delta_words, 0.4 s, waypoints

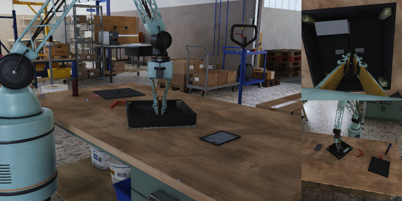R 46 369 1436, 0 100 0, 100 0 -9, 12. Base. Camera 419, 0 22 98, 100 0 0

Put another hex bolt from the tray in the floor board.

R left 1 down 2 near 16 B500500500
